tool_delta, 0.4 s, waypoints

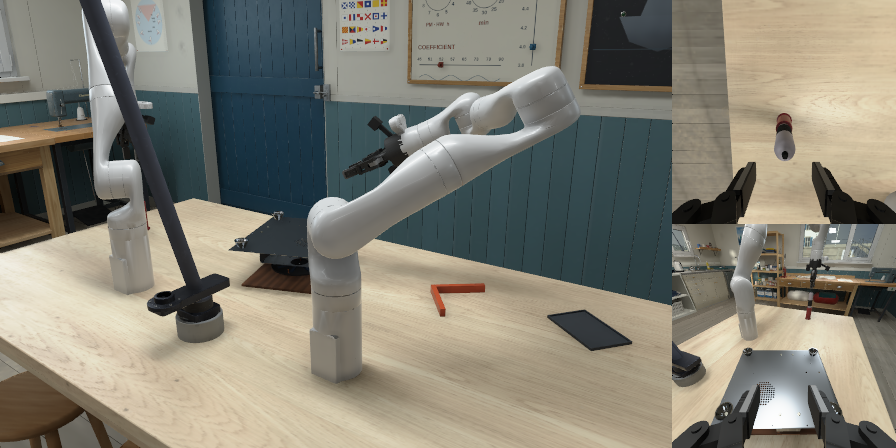R 39 309 1372, -86 44 28, 30 -1 95, 50. L -672 338 1807, 0 100 1, 80 1 -61, 58. Camera 599, -1 31 95, 100 2 0

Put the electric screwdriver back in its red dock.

done
